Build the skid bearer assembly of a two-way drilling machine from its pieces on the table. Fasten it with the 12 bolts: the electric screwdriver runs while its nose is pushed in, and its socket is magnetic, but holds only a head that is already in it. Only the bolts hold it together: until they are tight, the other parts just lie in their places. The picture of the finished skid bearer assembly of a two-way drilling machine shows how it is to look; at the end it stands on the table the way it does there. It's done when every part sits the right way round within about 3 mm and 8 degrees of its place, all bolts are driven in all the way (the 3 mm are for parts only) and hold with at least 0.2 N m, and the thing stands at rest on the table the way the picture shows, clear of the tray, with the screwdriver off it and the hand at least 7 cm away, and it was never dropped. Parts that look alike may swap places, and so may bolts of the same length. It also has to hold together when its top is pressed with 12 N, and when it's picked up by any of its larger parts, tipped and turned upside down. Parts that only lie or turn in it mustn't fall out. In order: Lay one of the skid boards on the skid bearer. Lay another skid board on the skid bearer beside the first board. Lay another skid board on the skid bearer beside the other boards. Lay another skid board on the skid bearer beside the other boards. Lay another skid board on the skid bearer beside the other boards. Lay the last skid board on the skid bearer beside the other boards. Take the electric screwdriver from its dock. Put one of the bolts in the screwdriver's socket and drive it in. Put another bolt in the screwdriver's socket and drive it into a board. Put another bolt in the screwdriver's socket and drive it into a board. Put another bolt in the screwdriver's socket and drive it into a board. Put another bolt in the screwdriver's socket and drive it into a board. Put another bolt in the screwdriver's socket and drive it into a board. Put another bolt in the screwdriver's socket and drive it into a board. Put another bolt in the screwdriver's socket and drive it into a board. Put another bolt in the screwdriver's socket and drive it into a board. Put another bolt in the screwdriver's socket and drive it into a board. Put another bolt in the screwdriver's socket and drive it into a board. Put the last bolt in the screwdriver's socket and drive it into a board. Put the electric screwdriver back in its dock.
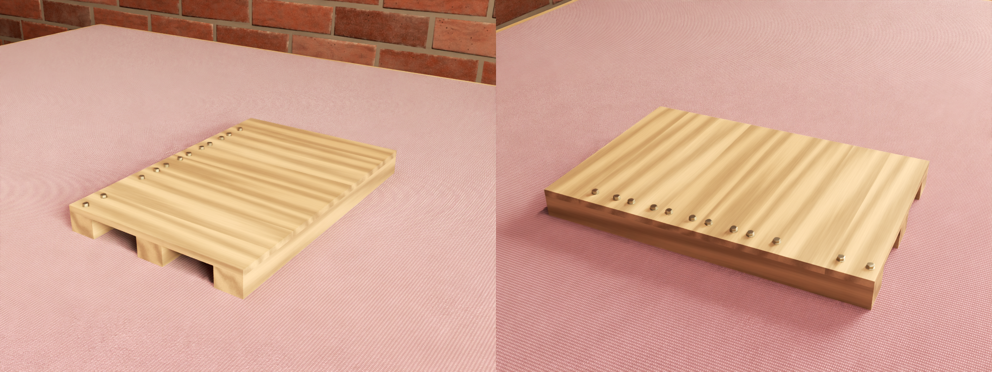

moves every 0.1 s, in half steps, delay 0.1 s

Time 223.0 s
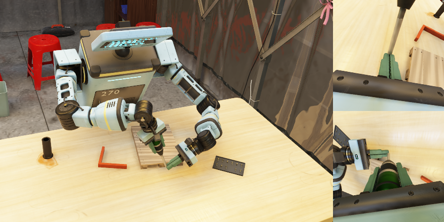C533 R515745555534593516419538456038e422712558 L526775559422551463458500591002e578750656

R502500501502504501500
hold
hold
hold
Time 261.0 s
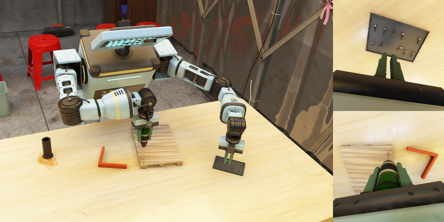C533 R498753579500600500410500457038e424707559 L598779580500600500597500475010e590721656

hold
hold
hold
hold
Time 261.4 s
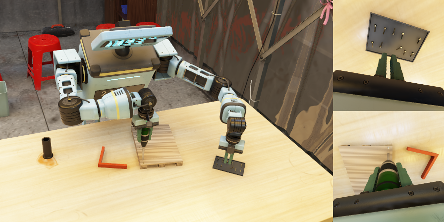C533 R498753579500600500410500457038e424707559 L598779580500600500597500475010e590721656

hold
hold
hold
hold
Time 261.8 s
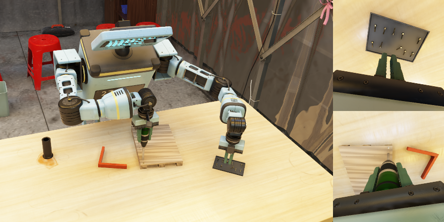C533 R498753579500600500410500457038e424707559 L598779580500600500597500475010e590721656

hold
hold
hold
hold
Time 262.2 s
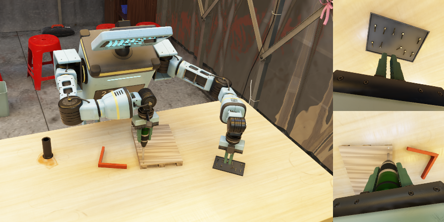C533 R498753579500600500410500457038e424707559 L598779580500600500597500475010e590721656

R500506500 L504490502
L507478503500502500500
R500508500 L510466507500504500500
L511458510500506500500
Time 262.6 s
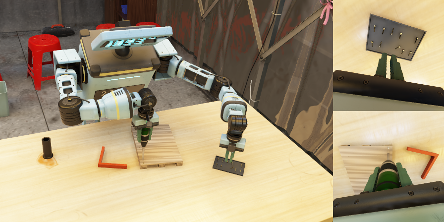C533 R498753579500600500410500457038e424707559 L599775580500600500597500474010e590720657

L511460510
L508468506500504500500
L505482504
hold
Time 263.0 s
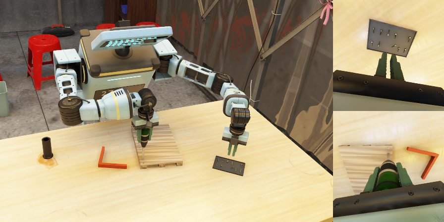C533 R498754579500600500410500457038e424707559 L601768582500600500596500471010e592716659

R498508499
L501500498
hold
R501506498
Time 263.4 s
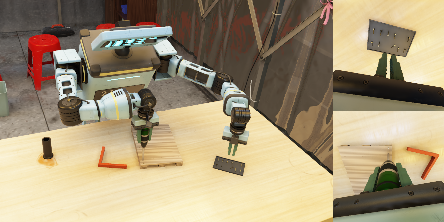C533 R498754579501600500410500457038e424707559 L601767582500600500596500471010e592716659

hold
hold
R500506500
hold
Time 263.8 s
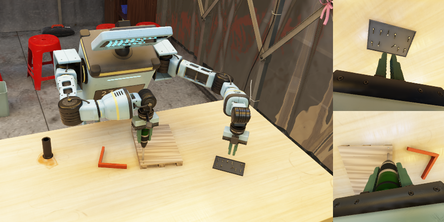C533 R498754579500600500410500457038e424707559 L601767582500600500596500471010e592716659

hold
R500508500
hold
hold
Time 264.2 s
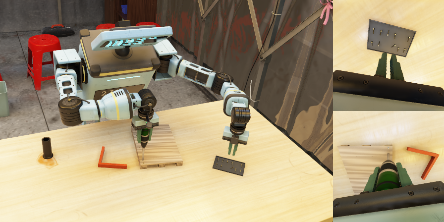C533 R498754579500600500410500457038e424708559 L601767582500600500596500471010e592716659

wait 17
R501504498
R501500498
R495498497503500495500
R487498494504500486500
R478498490509500480500
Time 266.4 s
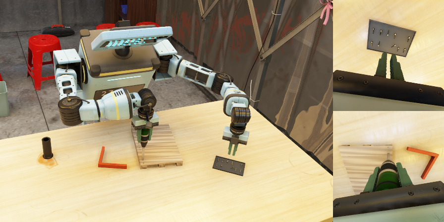C533 R498753578503600501410503457038e420708558 L602767582500600500596500471010e592716659

R471500487513500473500
R469502486513500471500
R469504486513500471500
R475502488511500476500e425522500
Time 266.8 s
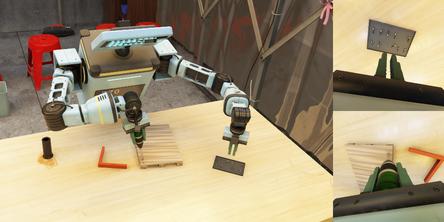C533 R492754576521597510412523458038e406714556 L601767582500600500596500471010e592716659

R482498492508500484500 Le502494501
R491492496503500493500
R497488497502500496500
hold
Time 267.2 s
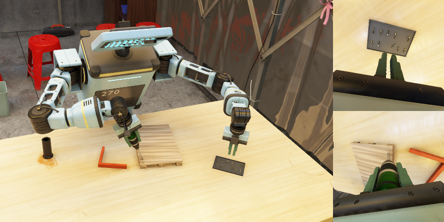C533 R488754574533593516416537460038e395718556 L601767582500600500596500471010e592715659

hold
R500498500
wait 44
L503506503500498500500
L506514507
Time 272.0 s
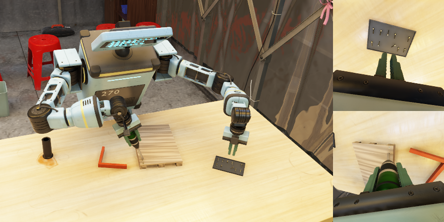C533 R488753574534593516416537460038e394717556 L601767582500600500596500471010e592716659

L512524512500494500500
L517532517500492500500
L519538520500492500500
L517538521500492500500
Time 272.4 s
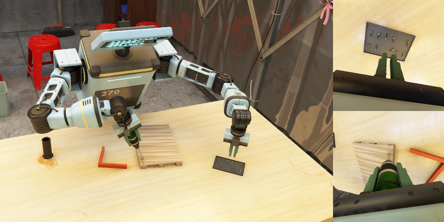C533 R488753574534593516416537460038e394717556 L604773585500600500597500475010e593718662

L512528517500492500500
L507518510
L505510504500498500500
hold
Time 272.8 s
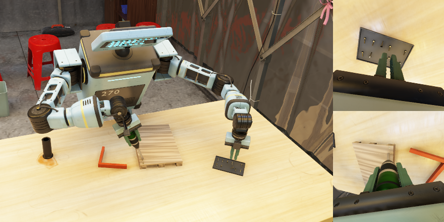C533 R488753574534593516416537460038e394717556 L607779588500600500598500480010e593720664

hold
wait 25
L500502500
L500508500
L500518500
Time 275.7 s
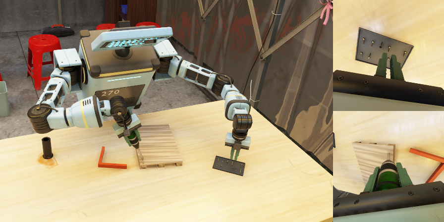C533 R488753574534593516416537460038e394717556 L607780588500600500598500480010e593720664

L500530500
L500538500
L498534499
L498526499
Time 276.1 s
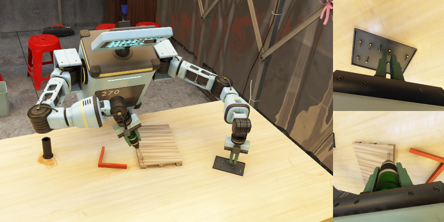C533 R488753574534593516416537460038e394717556 L607786588500600500598500480010e593723663

L498514499
L500506500
hold
hold
L500504500500500500490
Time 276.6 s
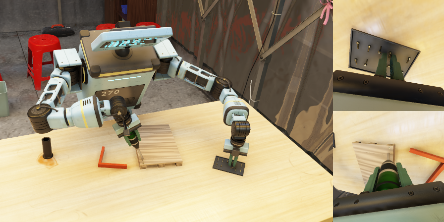C533 R488753574534593516416537460038e394717556 L607789588500600500598500480010e592725663

hold
hold
hold
hold
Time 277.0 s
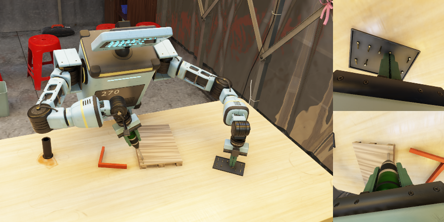C533 R488753574534593516416537460038e394717556 L607789588500600500598500480002e592725663

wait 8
L500502500
L500496500
L498488499500498500500
L486476496499488502500e502484501
L471470491499478502500
L452472484500462500500
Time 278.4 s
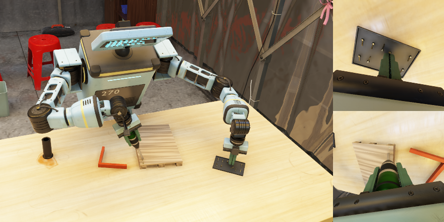C533 R488753574534593516416537460038e394717556 L605785587499600500599501486002e592723663

L430482479502446501500
L414490471499430506500
L405496467499422513500
L397498466497418525500e488514479
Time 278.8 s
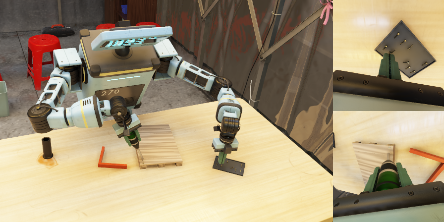C533 R488753574534593516416537460038e394717556 L589782582497600499595503530002e591723660

L394496462497418536500
L392496461498418547500
L388494461500420557500
R503492499 L390490462506422562500e492536503
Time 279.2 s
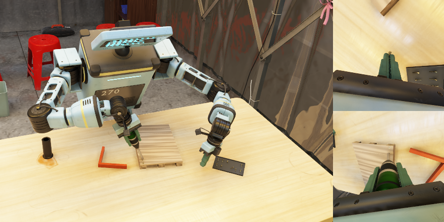C533 R488753574534593516416537460038e394717556 L565781573471595489556526578002e588728657

R506484496 L392488463512426565500
R517474486 L391484465518432570500
R531468475 L397482466524438573500
R551464462 L409484469526446567500
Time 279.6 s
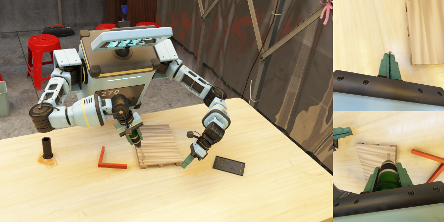C533 R491750572534593516416537461038e397716556 L541778566438574474493528596002e586737657

R564462452 L422486473524458557500e482536501
R571466447 L443490480518470542500
R572470445498502499500 L465494486512482527500
R559480454 L484498492505492513500
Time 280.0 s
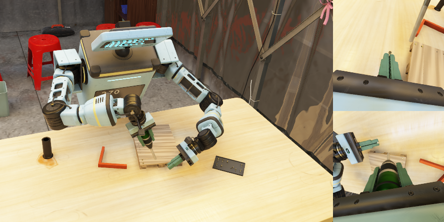C533 R505743561533593516416537461038e410712556 L526775560423552464460502591002e582745656

R542490467
R523498478
R510502487 L499500502
R503502495
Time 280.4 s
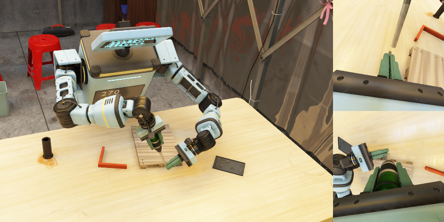C533 R513741554534593516416537461038e421709558 L525775560422550463458500591002e581746656

hold
hold
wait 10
R501502503
R503508503e498498499
